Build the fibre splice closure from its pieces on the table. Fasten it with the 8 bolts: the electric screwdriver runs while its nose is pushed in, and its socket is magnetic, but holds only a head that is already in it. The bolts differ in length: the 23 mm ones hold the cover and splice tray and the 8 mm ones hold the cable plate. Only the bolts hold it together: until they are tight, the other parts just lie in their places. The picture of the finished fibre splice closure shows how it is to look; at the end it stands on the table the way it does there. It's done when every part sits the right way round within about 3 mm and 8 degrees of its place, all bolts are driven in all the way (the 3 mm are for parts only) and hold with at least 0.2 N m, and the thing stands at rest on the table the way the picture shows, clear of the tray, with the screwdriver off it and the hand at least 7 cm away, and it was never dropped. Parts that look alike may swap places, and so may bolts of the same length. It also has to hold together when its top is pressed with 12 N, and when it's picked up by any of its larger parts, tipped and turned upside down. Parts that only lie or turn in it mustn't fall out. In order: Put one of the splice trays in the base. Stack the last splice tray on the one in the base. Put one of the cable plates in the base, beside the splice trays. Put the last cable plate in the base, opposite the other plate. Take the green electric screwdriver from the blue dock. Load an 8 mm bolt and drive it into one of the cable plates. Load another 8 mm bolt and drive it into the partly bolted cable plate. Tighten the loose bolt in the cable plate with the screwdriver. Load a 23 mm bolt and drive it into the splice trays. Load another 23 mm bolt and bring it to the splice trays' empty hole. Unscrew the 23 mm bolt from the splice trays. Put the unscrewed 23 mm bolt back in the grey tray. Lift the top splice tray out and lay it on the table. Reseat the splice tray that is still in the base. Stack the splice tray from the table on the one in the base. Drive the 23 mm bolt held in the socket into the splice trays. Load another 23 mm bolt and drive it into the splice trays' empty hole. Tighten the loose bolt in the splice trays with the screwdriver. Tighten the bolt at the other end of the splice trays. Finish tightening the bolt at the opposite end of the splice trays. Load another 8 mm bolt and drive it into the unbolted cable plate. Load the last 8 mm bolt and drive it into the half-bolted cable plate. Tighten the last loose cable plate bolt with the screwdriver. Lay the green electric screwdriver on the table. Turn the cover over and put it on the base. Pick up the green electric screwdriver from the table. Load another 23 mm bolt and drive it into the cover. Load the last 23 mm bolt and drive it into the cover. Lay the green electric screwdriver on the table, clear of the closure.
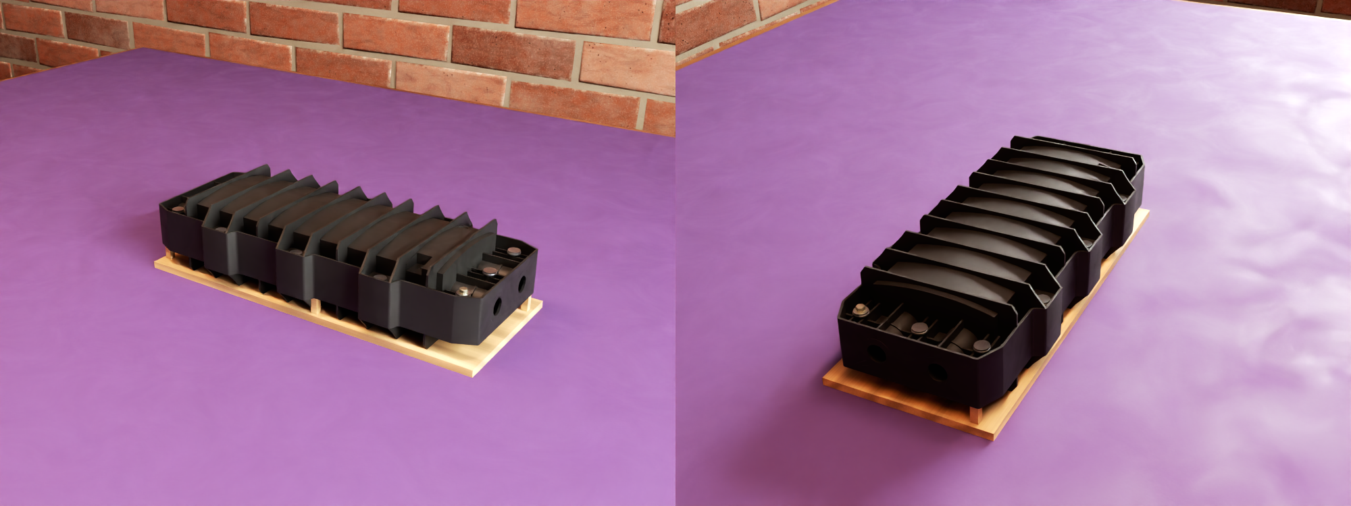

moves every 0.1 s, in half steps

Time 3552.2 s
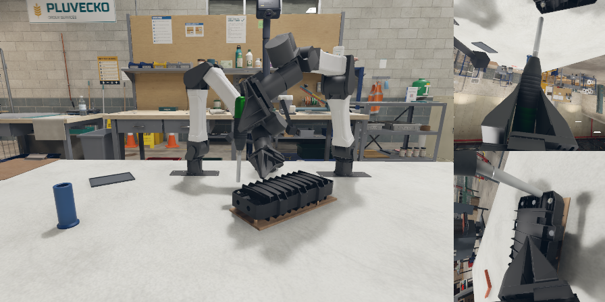C513 R530550414516561423431563536003 L509517404418555488515501401035

hold
hold
hold
hold
hold
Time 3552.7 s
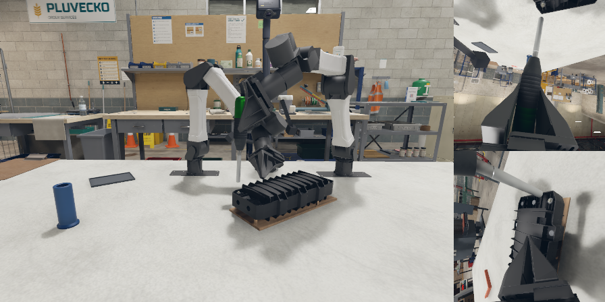C513 R530551414516561423431563536003 L509517404418555488515501401035

hold
hold
hold
hold
R478562524522496518500 L494418494482502518500
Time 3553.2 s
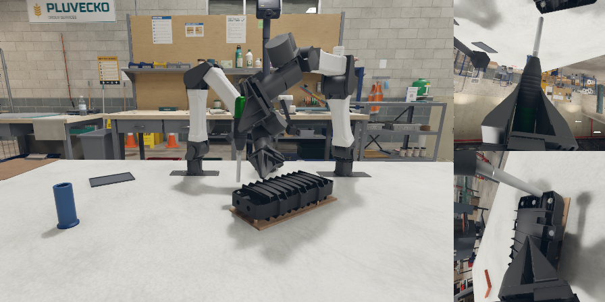C513 R530551414516561423431563536003 L509517404418555488515501401035

R482530516514498514500 L498444482484498510500
R484502508510502508505 L511454472482494502500
R486480506508504500500 L535426465472488499500
R486466504512508492513 L561398455462482497500
R480454502516516476500 L585392438454476491500
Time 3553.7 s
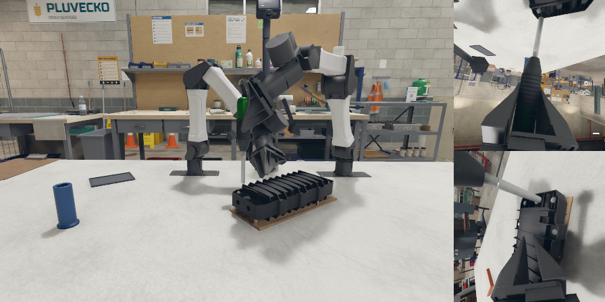C513 R530548414516561422432564536019 L512518402421559484518498402035

R468456497523528462512 L609398426452470483500
R464448487527542440500 L629412424452468475500
R462442483529552423509 L641424429455468469500
R456442481532560411500 L645426437457470465500
R452446487534564405500 L645430445461472463500
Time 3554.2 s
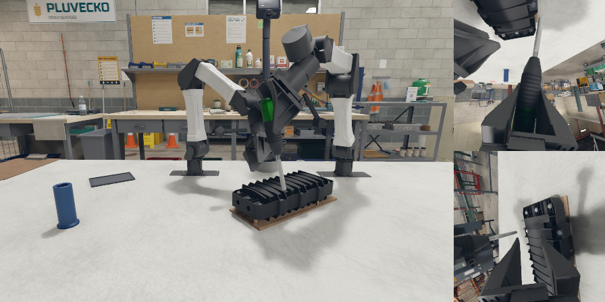C513 R523540410517564426463574555040 L531518391439571464531480407035

R450448491536566403500 L645438453467474463500
R452446497536568403500 L641456459473476461500
R454442503536566403500 L633498460485478458500
R456438511534566403500 L627536464495480452500
R458434519534566401500 L626562474505482450500
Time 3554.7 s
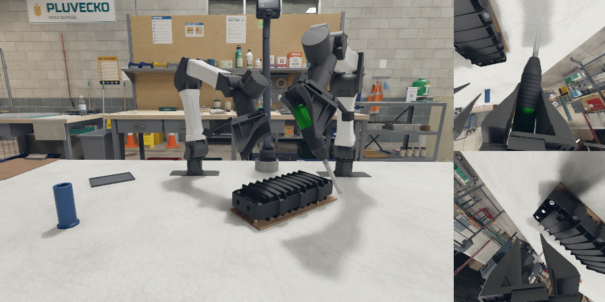C513 R512530406523564427528568568040 L553521383464581453537467413035

R460428527534564401500 L628574482511484446500
R463422531532562401500 L630578488517484444500
R465416533530560403500 L632580492519486442500
R467412535526556408500 L636578500523488440500
R469414535521548418500 L640574509527490440500
